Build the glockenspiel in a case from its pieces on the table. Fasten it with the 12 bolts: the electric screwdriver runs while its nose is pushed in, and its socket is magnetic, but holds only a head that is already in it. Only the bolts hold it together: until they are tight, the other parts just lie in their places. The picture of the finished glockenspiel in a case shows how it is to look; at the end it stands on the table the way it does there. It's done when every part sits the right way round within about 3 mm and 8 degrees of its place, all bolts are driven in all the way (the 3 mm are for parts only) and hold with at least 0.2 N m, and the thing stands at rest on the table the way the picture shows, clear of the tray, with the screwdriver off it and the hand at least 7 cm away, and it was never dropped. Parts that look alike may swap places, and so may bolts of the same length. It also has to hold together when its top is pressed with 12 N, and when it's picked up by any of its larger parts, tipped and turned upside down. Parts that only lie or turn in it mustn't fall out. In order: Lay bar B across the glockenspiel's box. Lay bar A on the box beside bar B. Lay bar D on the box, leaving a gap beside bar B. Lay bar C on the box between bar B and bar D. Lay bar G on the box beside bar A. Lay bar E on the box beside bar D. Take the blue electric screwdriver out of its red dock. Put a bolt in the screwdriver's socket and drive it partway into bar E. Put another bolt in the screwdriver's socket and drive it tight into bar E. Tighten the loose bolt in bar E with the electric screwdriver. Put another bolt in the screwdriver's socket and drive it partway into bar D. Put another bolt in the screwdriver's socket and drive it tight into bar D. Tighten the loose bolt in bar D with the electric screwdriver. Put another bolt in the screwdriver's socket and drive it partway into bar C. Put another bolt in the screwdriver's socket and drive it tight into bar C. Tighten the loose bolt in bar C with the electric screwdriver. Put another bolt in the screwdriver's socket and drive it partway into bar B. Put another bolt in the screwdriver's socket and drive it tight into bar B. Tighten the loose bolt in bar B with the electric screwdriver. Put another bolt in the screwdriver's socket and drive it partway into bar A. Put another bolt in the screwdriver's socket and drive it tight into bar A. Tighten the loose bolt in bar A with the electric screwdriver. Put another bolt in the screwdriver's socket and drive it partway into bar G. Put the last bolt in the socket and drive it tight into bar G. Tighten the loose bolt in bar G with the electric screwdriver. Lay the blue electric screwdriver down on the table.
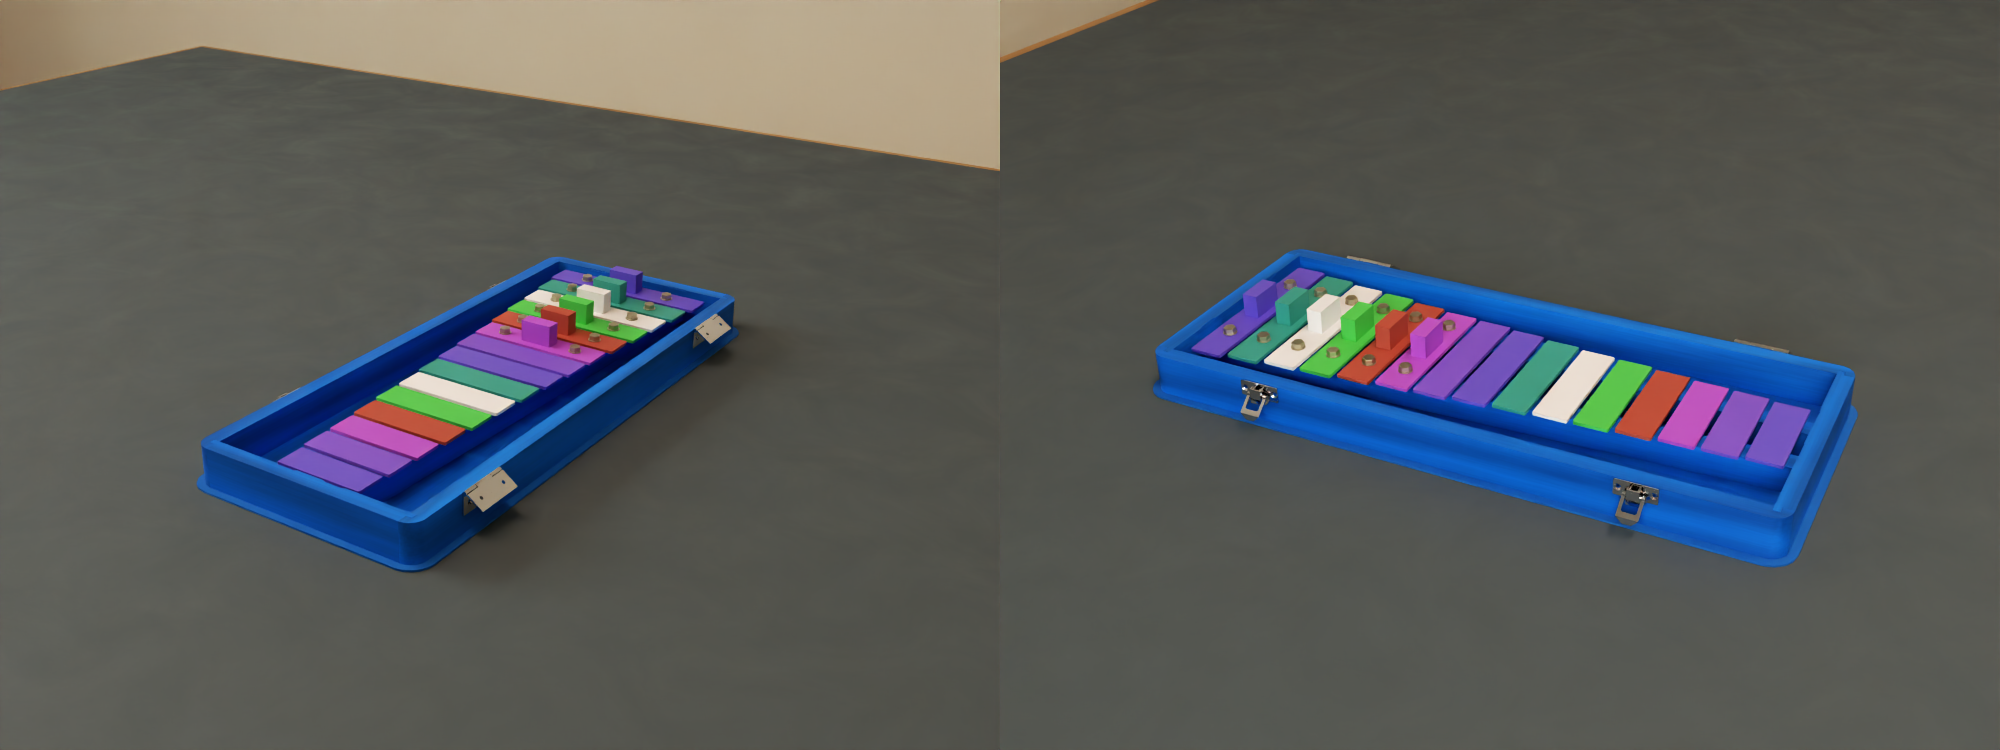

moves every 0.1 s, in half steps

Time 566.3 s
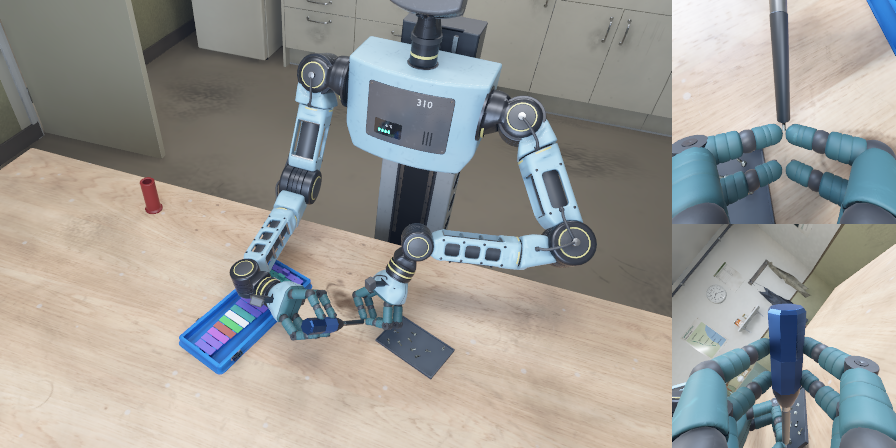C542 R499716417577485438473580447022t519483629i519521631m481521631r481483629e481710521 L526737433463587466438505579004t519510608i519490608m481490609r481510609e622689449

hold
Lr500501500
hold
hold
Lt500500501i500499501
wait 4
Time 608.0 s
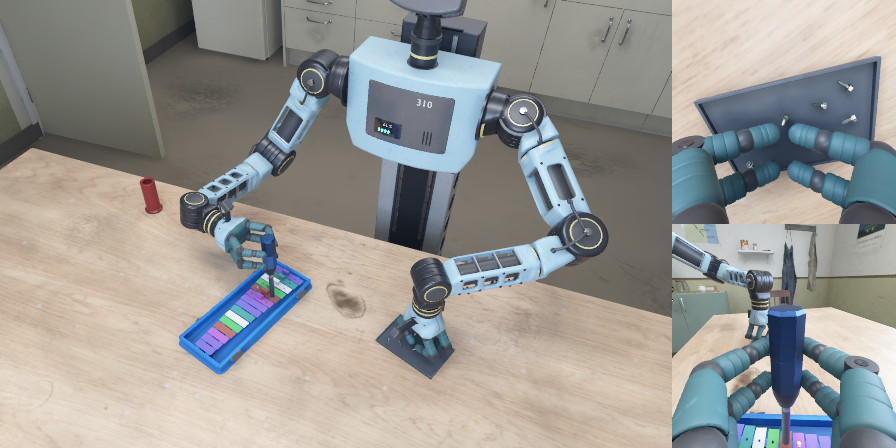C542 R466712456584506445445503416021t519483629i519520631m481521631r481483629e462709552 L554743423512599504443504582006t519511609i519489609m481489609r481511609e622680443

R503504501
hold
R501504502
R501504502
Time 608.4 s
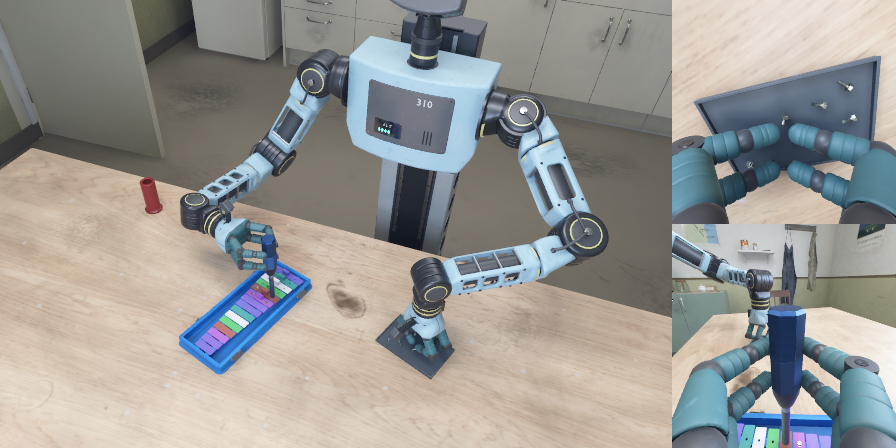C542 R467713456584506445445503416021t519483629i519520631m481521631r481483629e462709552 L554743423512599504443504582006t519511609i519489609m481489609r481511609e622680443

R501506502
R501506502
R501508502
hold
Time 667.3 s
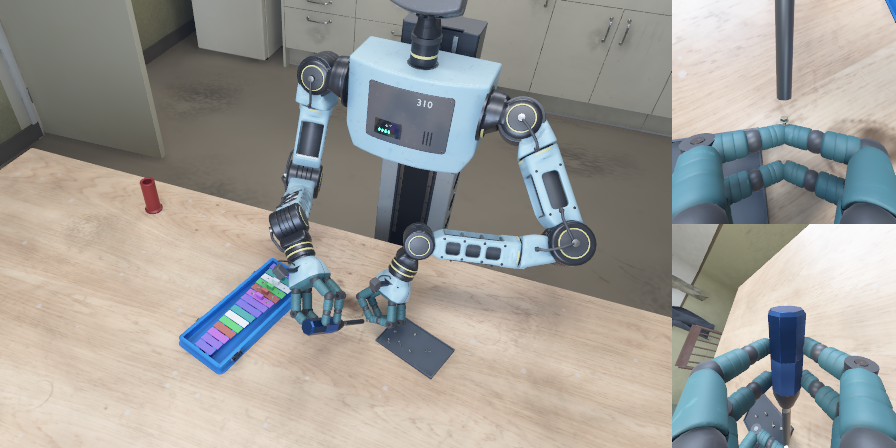C542 R500716417537545419430571508021t519483629i519520631m481521631r481483629e483714531 L529740436466587465434504575000t518505608i519496608m481494608r481505608e623691451

hold
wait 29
L497496499499502498500
L493494494497502499500
L490490492497502497500
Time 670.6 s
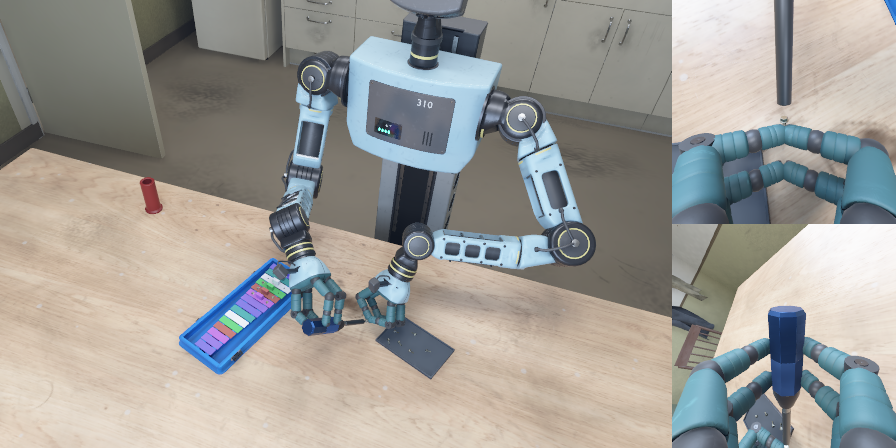C542 R500716417537546419430571508021t519483629i519520631m481521631r481483629e483714531 L528739435466587465434504575000t518505608i519496608m481494608r481505608e623691451

L490490492
L493490494
hold
hold
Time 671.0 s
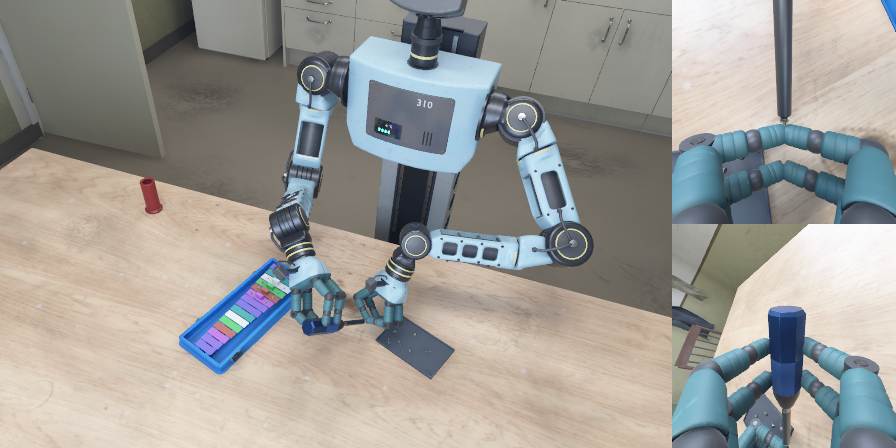C542 R500716417537546419430571508021t519483629i519520631m481521631r481483629e483714531 L527738434466587464435506575000t518505608i519496608m481494608r481505608e621691450

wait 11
L499498503
hold
hold
L498498501
hold
L498498501
L498498501
L498496501
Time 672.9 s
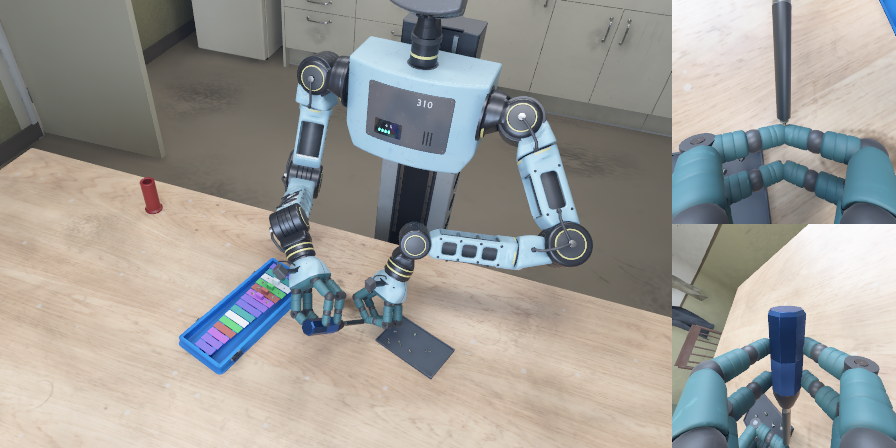C542 R500716417537546419430571508021t519483629i519520631m481521631r481483629e483714531 L527738434466587464435506575000t518505608i519496608m481494608r481505608e621691450

hold
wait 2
L499500503
hold
hold
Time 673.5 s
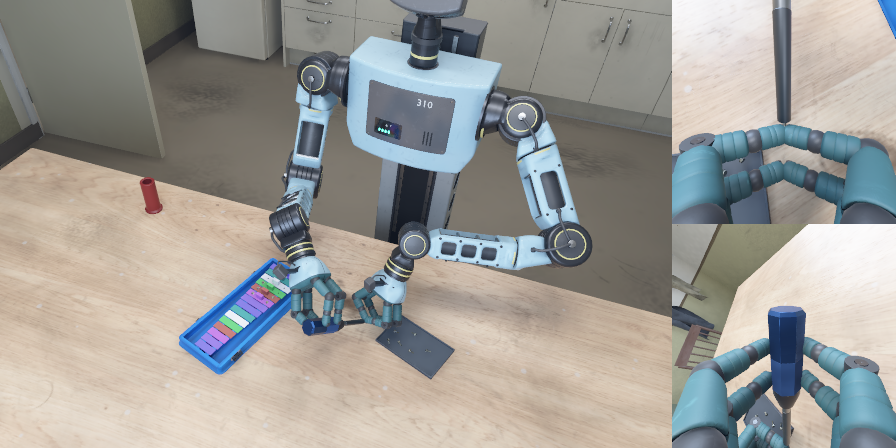C542 R500716417537546419430571508021t519483629i519520631m481521631r481483629e483714531 L526738433466587464435506575000t518505608i519496608m481494608r481505608e620691450

L501500502
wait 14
L498498501
hold
Li500505496m500507495r500493495
Lt500498499i500502498m500503498r500497498
Lt500501500i500499500m500499500r500501500
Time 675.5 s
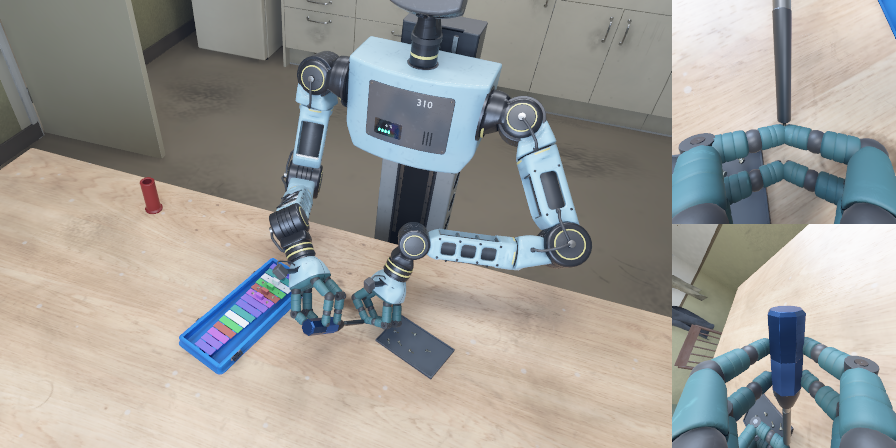C542 R500716417537546419430571508021t519483629i519520631m481521631r481483629e483714531 L526738433466587464435506575000t518505608i519495608m481494609r481506609e620691449

Lt500503500i500497500m500497500r500503500
Lt500505500i500495500m500496500r500504500
Lt500506501i500493501m500495500r500505500
hold
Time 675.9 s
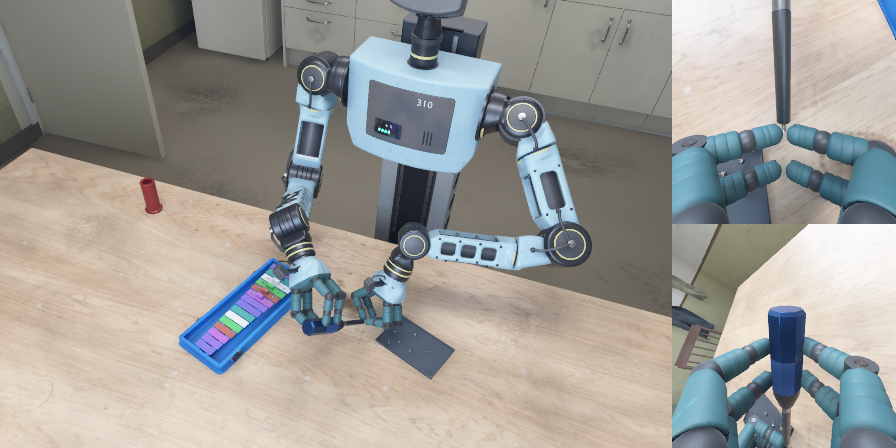C542 R500716417537546419430571508021t519483629i519520631m481521631r481483629e483714531 L526738433466587464435506575004t518510608i519490608m481489609r481510609e620691449

Lr500503500
hold
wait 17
R499496503
R493488499 L513502505502504499500
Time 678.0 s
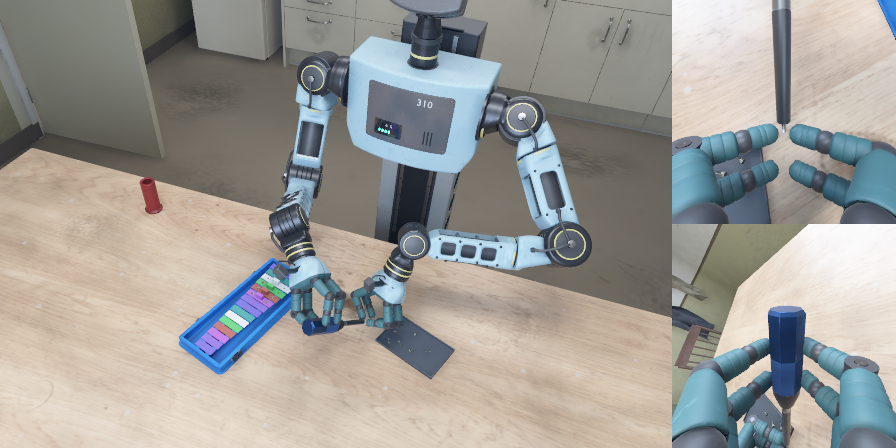C542 R500716417537546419430571508021t519483629i519520631m481521631r481483629e483714531 L526738433466587464435506576008t518512608i519488609m481488609r481512609e620691449

R485474491 L531506510505508496500t500499500i500501500m500501500r500499500
R472466502491494504500 L561506498513520481500i500502499m500502499r500498499
R464462523480484509500 L587504480524534465500t500497498i500505497m500505497r500495497
R456468549469474514500 L607498460528546452500t500500501i500500501m500501500r500499500
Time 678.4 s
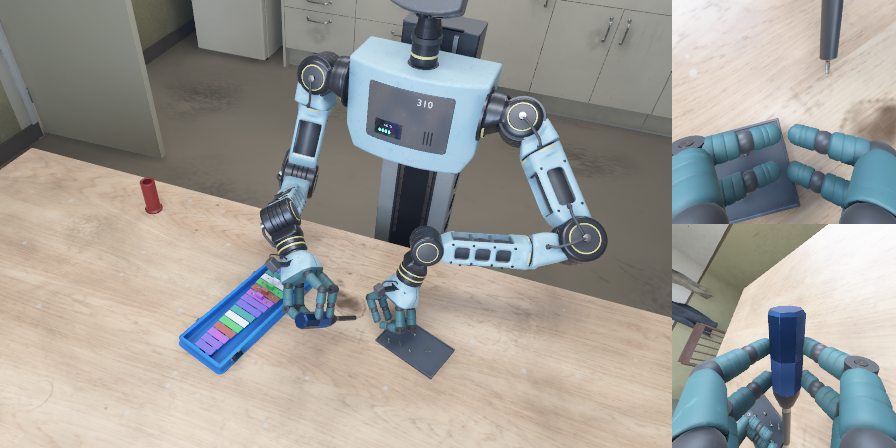C542 R496711418540542418428569500021t519483629i519520631m481521631r481483629e480713531 L536739431473593475446507584003t518510608i519491607m481491608r481510608e626686448

R453476570462466518500 L619492452531552444500m500499501
R452482582456462520500 L622488450530554440500i500498502
R452482588455460521500 L621488451529554438500r500501501
R453482590453460522500 L601500462521546446500
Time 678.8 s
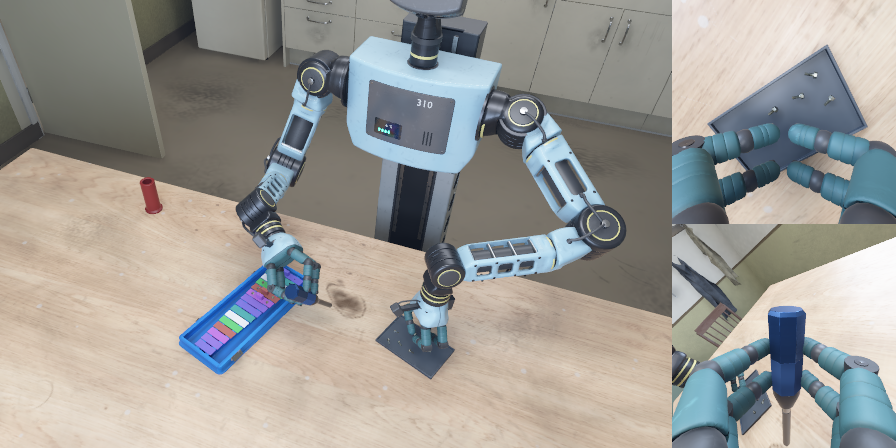C542 R488708430553528420424557469021t519483629i519520631m481521631r481483629e470713544 L554738422501600494475506597006t518511609i519489609m481489609r481511609e630676444

R452482588453460522500 L573516473515534460500
R451482589453460522500 L542520485506520475500
R451482589453458522500 L522514494
R452482588453458522500
